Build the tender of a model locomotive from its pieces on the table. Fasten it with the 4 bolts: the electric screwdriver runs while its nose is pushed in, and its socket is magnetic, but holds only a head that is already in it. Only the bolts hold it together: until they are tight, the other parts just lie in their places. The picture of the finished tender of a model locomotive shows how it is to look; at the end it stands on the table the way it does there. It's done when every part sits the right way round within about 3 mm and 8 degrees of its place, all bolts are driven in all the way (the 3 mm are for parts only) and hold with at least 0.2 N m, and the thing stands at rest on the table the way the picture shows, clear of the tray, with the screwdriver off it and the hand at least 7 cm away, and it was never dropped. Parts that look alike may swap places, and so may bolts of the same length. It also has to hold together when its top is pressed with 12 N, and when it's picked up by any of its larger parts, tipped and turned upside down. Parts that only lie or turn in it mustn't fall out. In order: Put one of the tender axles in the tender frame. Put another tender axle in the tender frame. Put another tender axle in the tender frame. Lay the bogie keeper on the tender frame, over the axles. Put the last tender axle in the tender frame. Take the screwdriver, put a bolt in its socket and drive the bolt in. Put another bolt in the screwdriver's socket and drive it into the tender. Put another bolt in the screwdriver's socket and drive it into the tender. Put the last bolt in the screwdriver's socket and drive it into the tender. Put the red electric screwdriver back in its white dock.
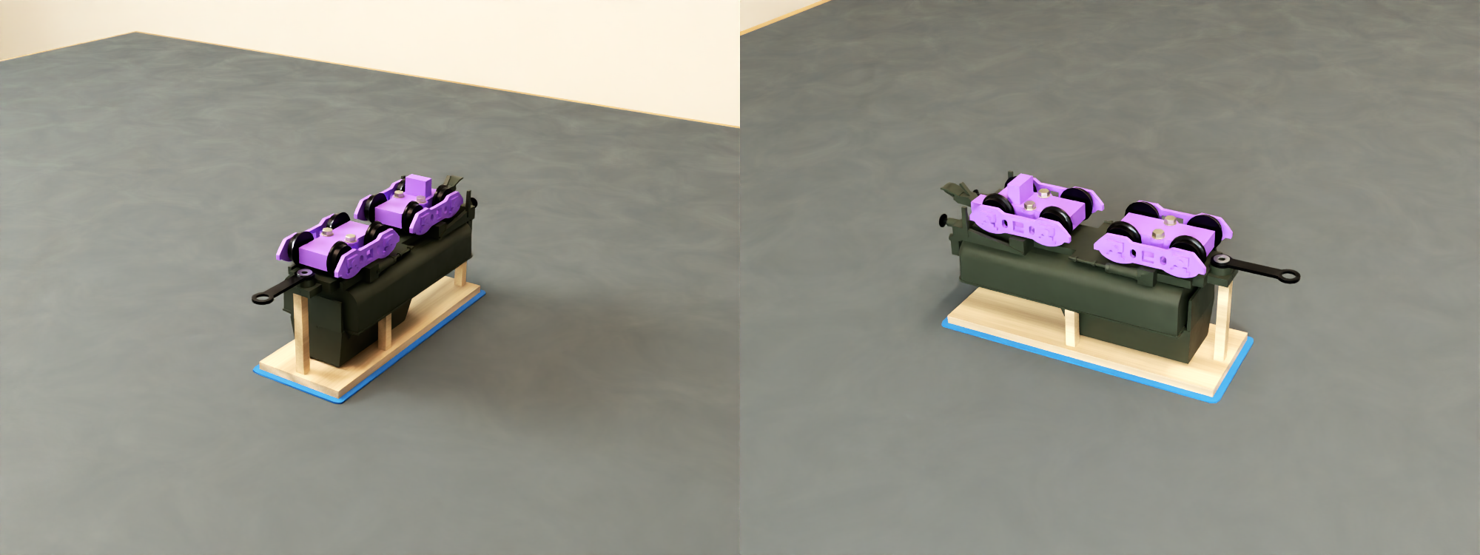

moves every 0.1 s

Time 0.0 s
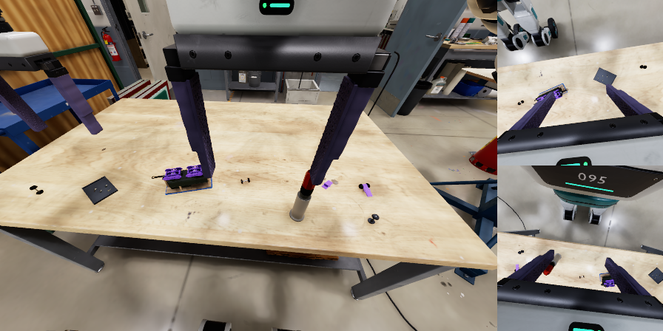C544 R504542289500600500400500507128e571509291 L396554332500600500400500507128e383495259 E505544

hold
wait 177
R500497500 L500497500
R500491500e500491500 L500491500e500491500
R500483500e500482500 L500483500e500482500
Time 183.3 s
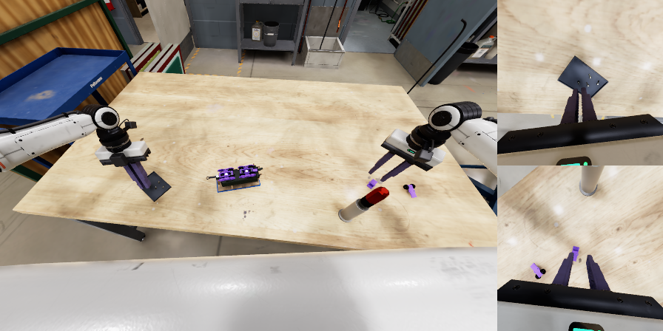C556 R618633328499600500432499573032e629565253 L405640318505596473599499514008e379552269 E498556

R511506496499507500500
R504503498
hold
R500500500
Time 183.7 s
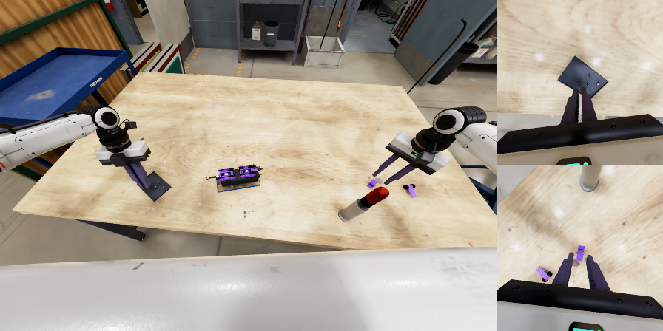C556 R621635327499600500437500577032e629565252 L405640318504596473599499514008e379552269 E498556

hold
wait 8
R500504500
R499508500
R498514500501500499500
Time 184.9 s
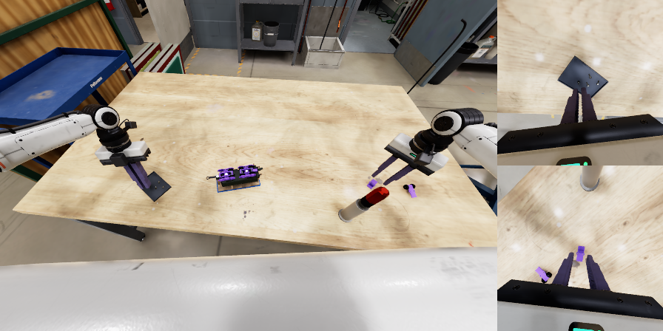C556 R620637327499600500436500577032e629565252 L405640318504596473599499514008e379552269 E498556

R498518501
R498518500
R499515499
R500511499
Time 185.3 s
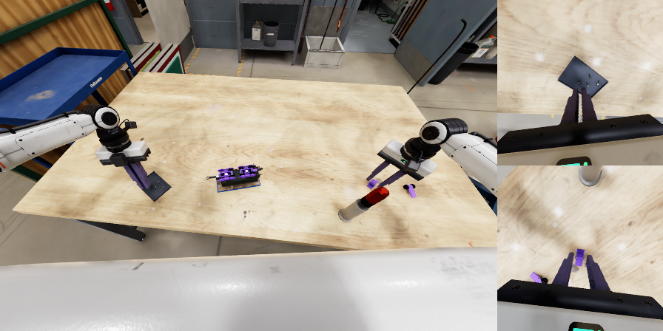C556 R620644327500600500436500577032e628568252 L405640318504596473599499514008e379552269 E498556

R500507500
hold
hold
R500500500500500500479
hold
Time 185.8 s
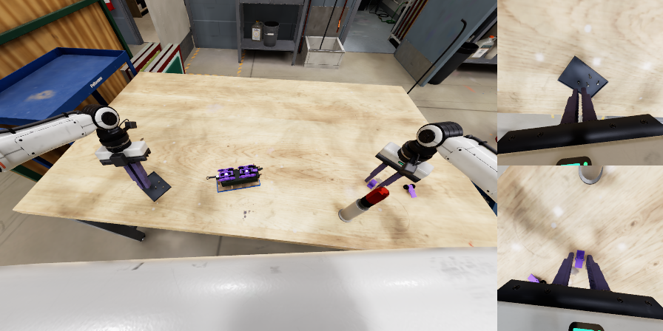C556 R620646327500600501437500577032e627569252 L405640318504596473599499514008e379552269 E498556

hold
hold
R500499500
hold
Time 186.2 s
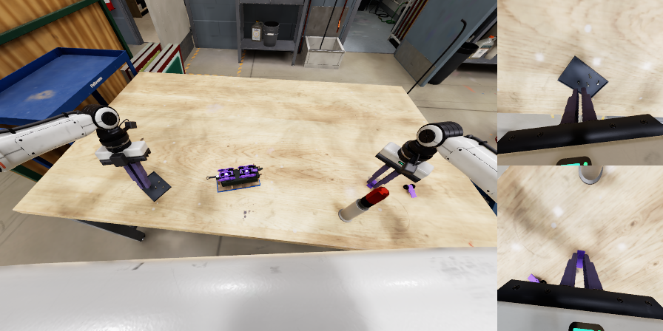C556 R620646327500600501436500577015e627569252 L405640318504596473599499514008e379552269 E498556

hold
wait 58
R500495500
R499488500
R496480503500498500500
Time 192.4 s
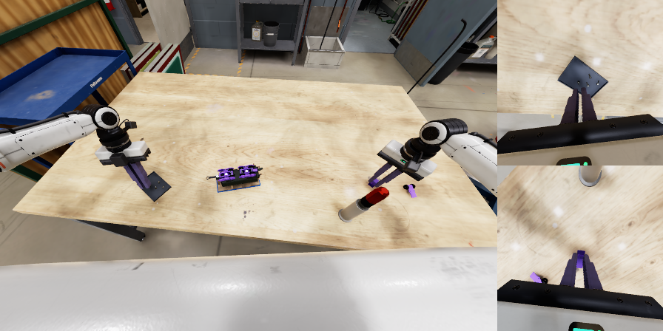C556 R620643327500600501436500577015e628568252 L405640318504596473599499514008e379552269 E498556

R492474506501495500500
R483473512502491499500
R474475518504486498500
R468478522505483497500
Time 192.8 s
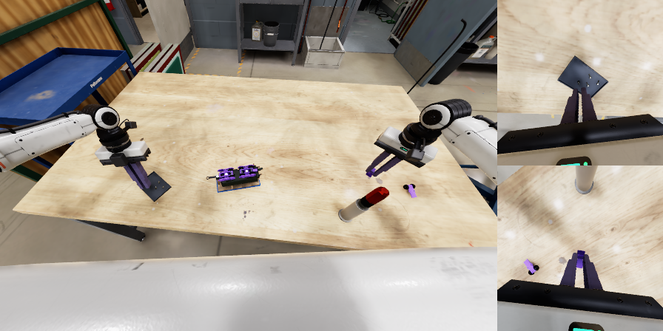C556 R612632332501600504427498568015e627567255 L405640318504596473599500514008e379552269 E498556

R467480523505483498500
R467480523505483498500
R467479523505482498500
R467478523505482498500
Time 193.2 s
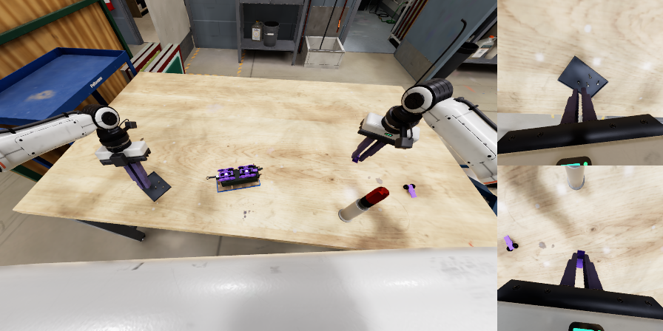C556 R598623342503599513411497546015e622569264 L405640318504596473599500514008e379552269 E498556

R468479522505483498500
R468480522505482498500
R468479523505482498500
R467478524505483498500
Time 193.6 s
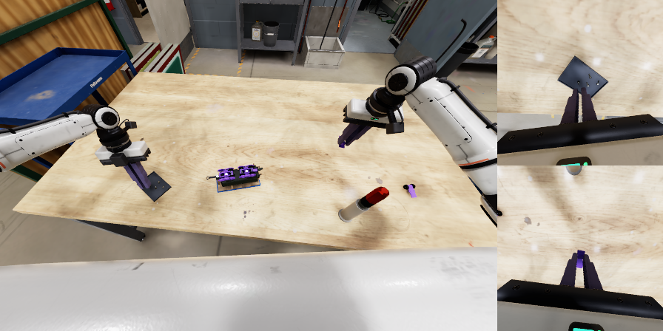C556 R582612353501598521401497517015e616569274 L405640318504596473599500514008e379552269 E498556

R467477523506483497500
R467479519505482498500e486492520
R468482515504482499500
R471486509502482500500
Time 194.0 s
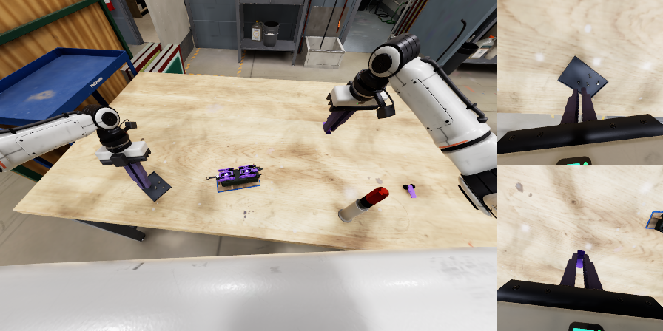C556 R568604360497596527401500490015e609566283 L405640318504596473599499514008e379552269 E498556

R473490504501482501500
R474492501500482501500
R475494498499481501500
R476494497498481501500
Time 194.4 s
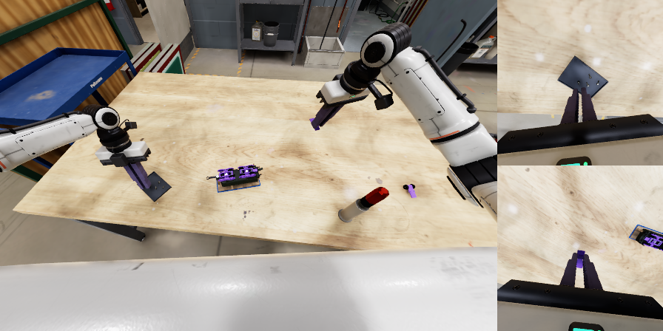C556 R558601360490596525406499466015e605565287 L405640318504596473599500514008e379553269 E498556

R477494497498482501500
R476494498499482501500
R476495498499482501500
R475495498499482501500
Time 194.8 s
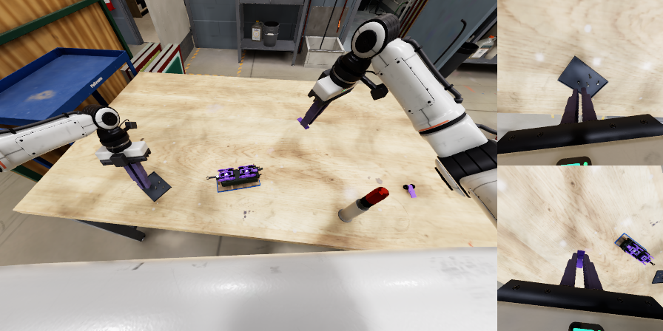C556 R546598359482597518421497438015e601563291 L405640318504596473599500514008e379552269 E498556

R475494498499481501500
R476494497498481501500
R476494497498482501500
R476495497499482501500
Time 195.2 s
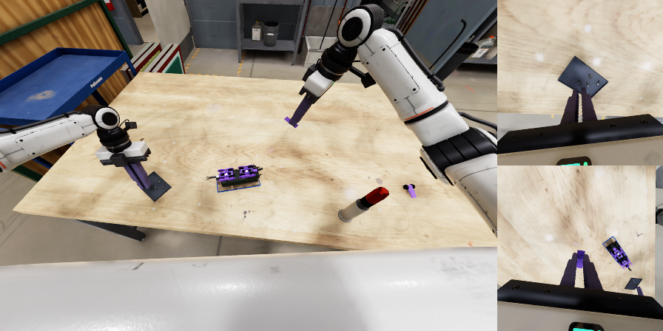C556 R535596357476597510442494419015e594561296 L405640318504596473599500514008e379552269 E498556

R476494497499482502500
R476496495499482501500
R475500492500482499500
R474509486500483496500
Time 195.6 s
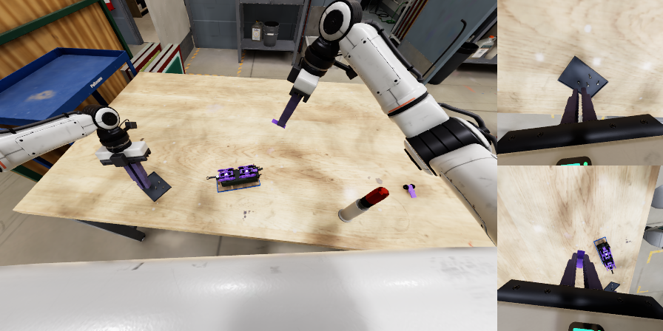C556 R524595354475597502466493406015e587559299 L405640318504596473599500514008e379552269 E498556

R474515480501484494500e488500505
R474520476501484493500e491498504
R474522475501484493500
R473524473501484493500
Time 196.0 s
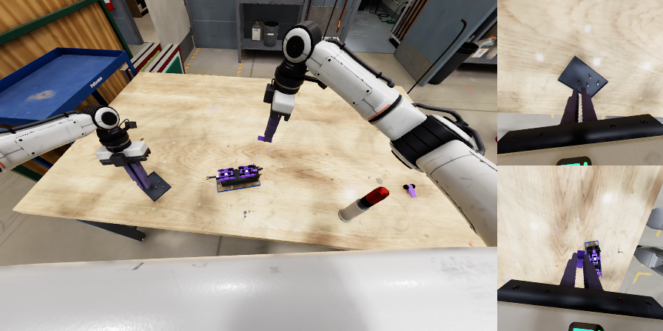C556 R514603345484599499487497401015e581559301 L405640318504596473599500514008e379552269 E498556

R473525472502484492500
R474524474502484492500
R475523476501484493500
R479524481501488495500
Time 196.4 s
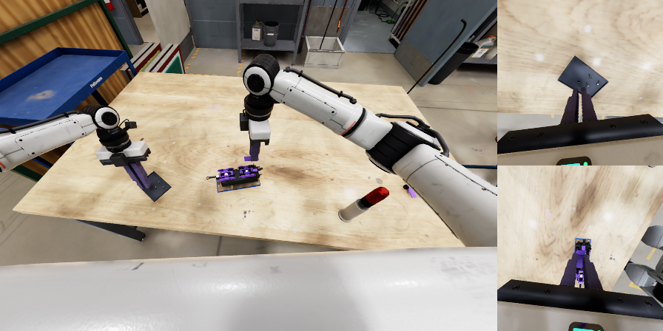C556 R502615332497600499513500401015e572563302 L405640318504596473599499514008e379552269 E498556

R486524487501492497500
R493520493500496498500
R498514497
R500507500
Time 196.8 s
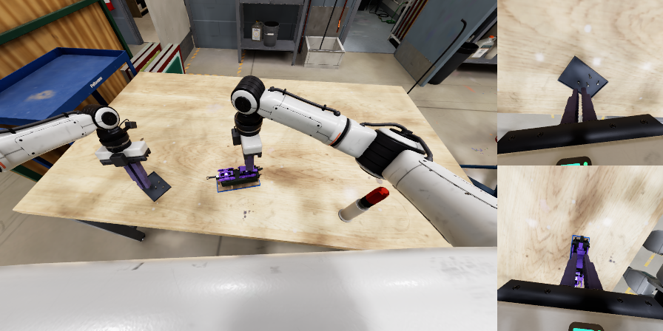C556 R499622330500600499518499402015e568566301 L405640318504596473599499514008e379552269 E498556

hold
R500500500
hold
R500500500
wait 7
R500501500
R500503500501500501500
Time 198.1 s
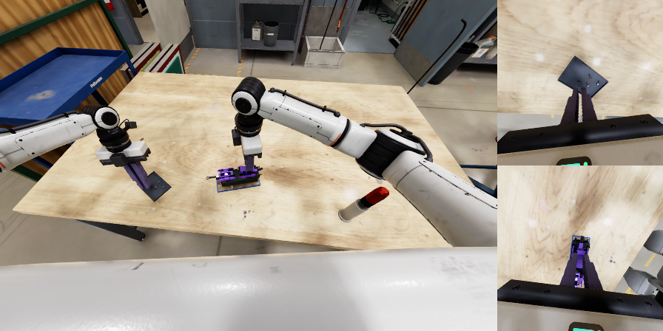C556 R499623330500600500518500402015e568567301 L405640318504596473599499514008e379552269 E498556

R499506500502499501500
R499508501502499501500
R499509501502500501500
R499508501
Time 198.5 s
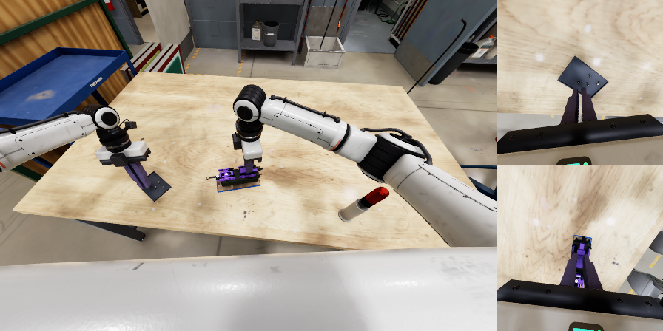C556 R499626330498600503519503402015e569568300 L405640318504596473599499514008e379552269 E498556

R500506500501500500500
R500504500
hold
hold
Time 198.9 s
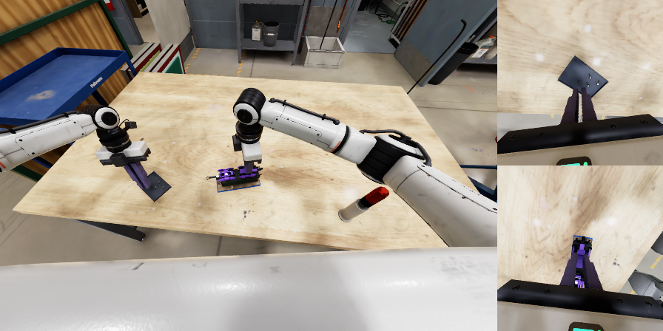C556 R499627330498600503519504402015e569569300 L405640319504596473599499514008e379552269 E498556

hold
R500503500
hold
hold
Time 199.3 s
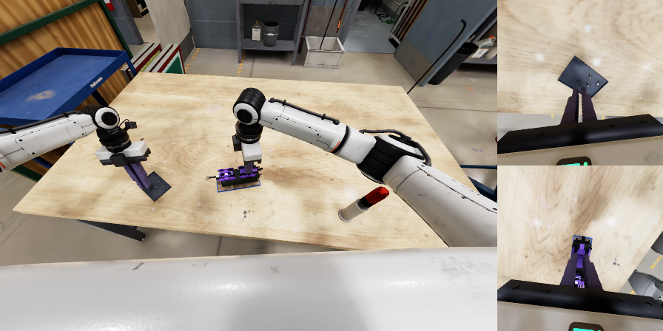C556 R499627330498600503519503402015e569569300 L405640319504596473599499514008e379552269 E498556

hold
hold
hold
hold
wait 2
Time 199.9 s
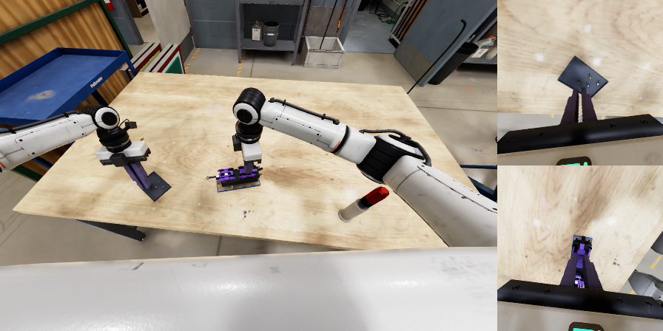C556 R499627330498600503519503402015e569569300 L405640319504596473599499514008e379552269 E498556

hold
hold
hold
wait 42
R501503500
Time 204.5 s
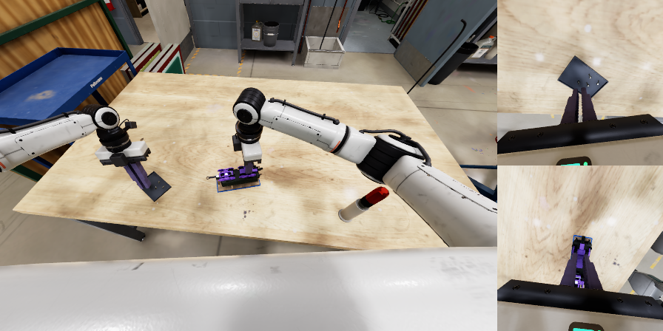C556 R499627330498600503519503402015e569569300 L405640319504596473599499514008e379552269 E498556

hold
R501502501
hold
R501502501
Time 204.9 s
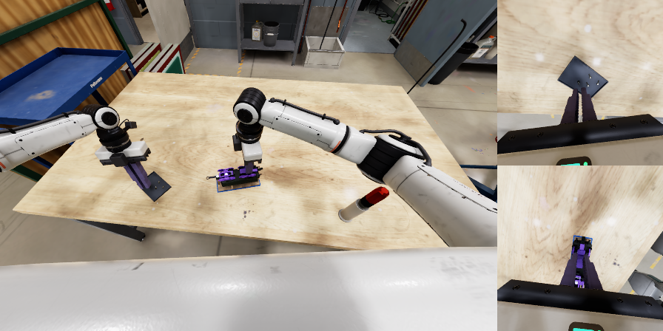C556 R499627330498600503519503402015e569569300 L405640319504596473599499514008e379552269 E498556

hold
R502501500
hold
hold
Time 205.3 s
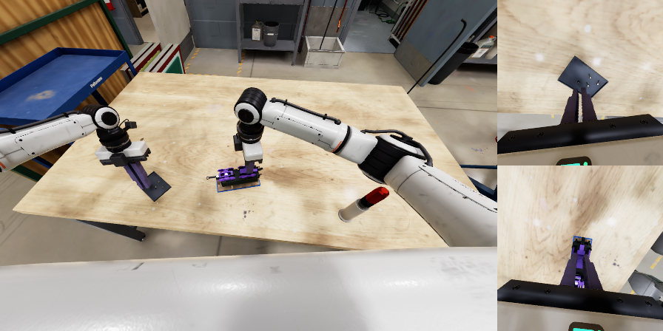C556 R500627330498600503519504402015e570569300 L405640318504596473599499514008e379552269 E498556

hold
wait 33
R499502500
hold
hold
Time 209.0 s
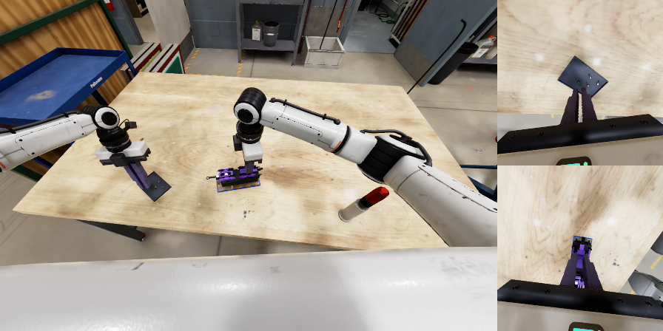C556 R499627330498600503519503402015e569569300 L405640319504596473599499514008e379552269 E498556

hold
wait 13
R500502500500500500514
R500502500500500500507
hold
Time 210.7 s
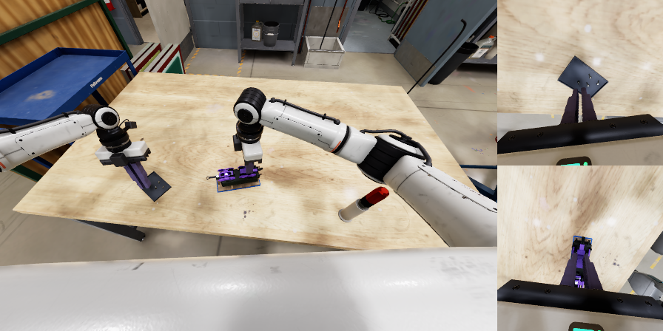C556 R499627330499600503519503402015e569569300 L405640319504596473599499514008e379552269 E498556

hold
hold
hold
hold
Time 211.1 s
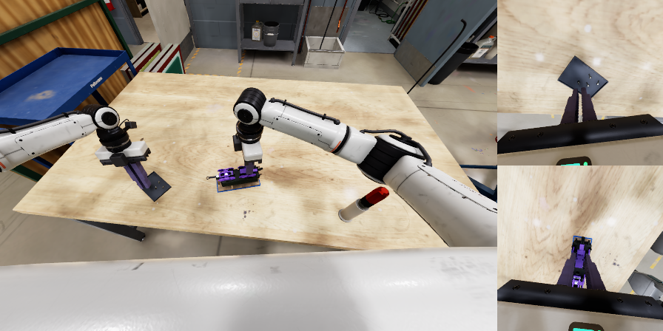C556 R499627330499600503519503402022e569569300 L405640319504596473599499514008e379552269 E498556

hold
hold
hold
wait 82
R500501500
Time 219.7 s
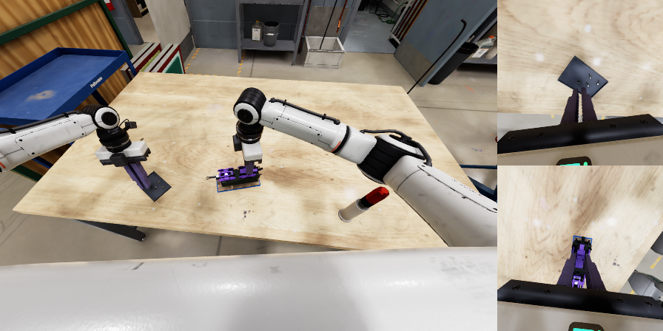C556 R499627330499600503519503402022e569569300 L405640319504596473599499514008e379552269 E498556

R500496500
R500490500500500500527
R504480501501502501500
R509472504501504501500
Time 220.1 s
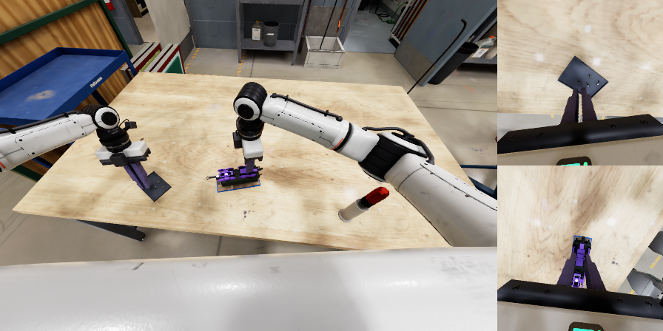C556 R500623330498600504518504402022e570568300 L405640318505596473599499514008e379552269 E498556

R519471509502508502500e520487503
R529473514504512504500
R536476518505515505500
R538477521505517505500
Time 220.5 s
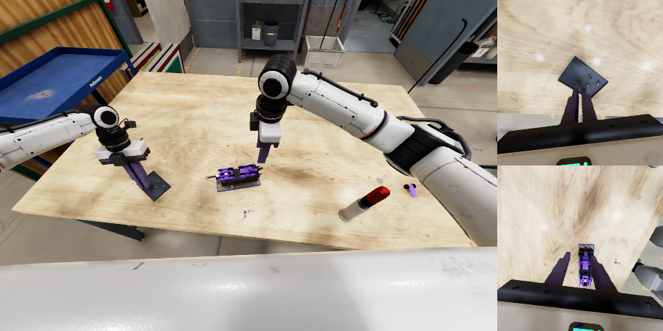C556 R511610336494599510501510401049e582563300 L405639318504596473599499514008e379552269 E498556

R539478521504517505500
R539479520504517504500
R541486515504518503500
R543493509503518501500
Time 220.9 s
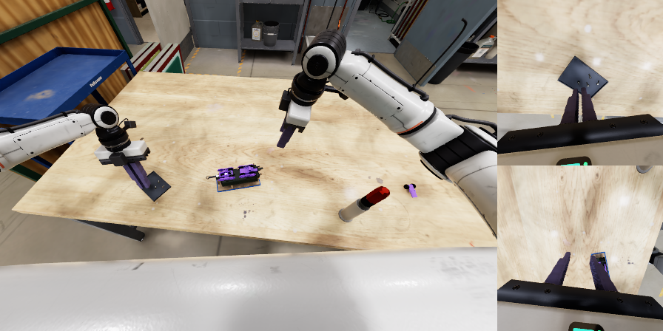C556 R529601344491598519474516405049e595560295 L405639318505596473599499514008e379552269 E498556

R547502502501518499500
R549509496499518498500
R550513493498518497500
R550514492499518497500
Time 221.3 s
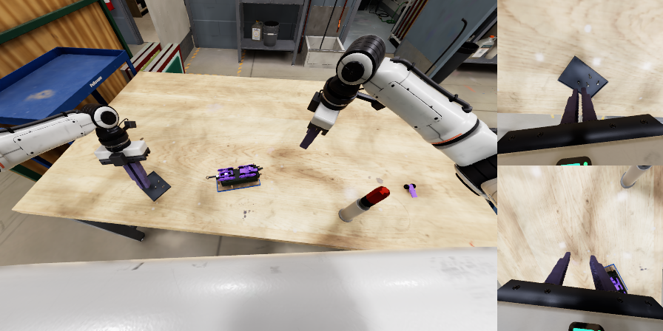C556 R550604344498598520449517415049e608561287 L405639318505596473599499514008e379552269 E498556

R550513492499518497500
R550513491498518497500
R549514492498519497500
R548514493498519497500
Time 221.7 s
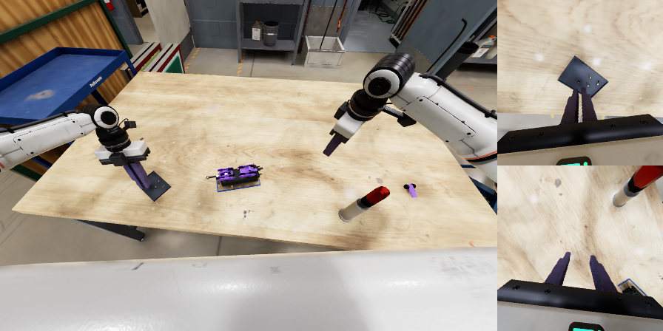C556 R571610341508598518428518433049e618561277 L405639318505596473599499514008e379552269 E498556

R549513493498518497500e517492480
R551512493499518496500
R551512493499518496500
R549512493499518497500
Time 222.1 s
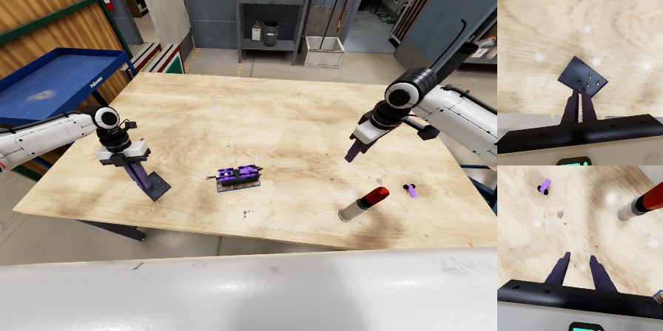C556 R593616338517598512413520454049e625558268 L405640318504596473599499514008e379552269 E498556

R548511492499517498500 L500500500
R547511490500515500500
R546513489502511503500
R545515488505507505500
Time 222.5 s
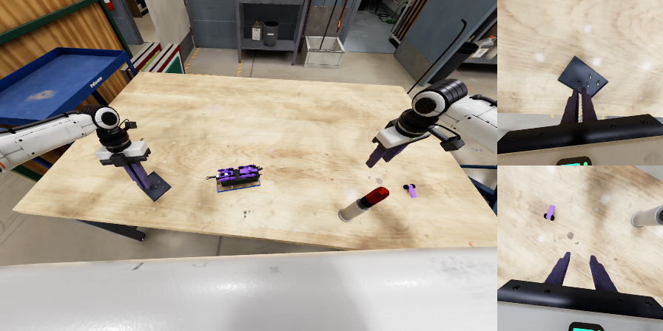C556 R614622334518598508405520475049e630555259 L405640318505596473599499514008e379552269 E498556

R544515488506505507500
R544514487507503508500
R545513487507503508500
R546512486507503508500
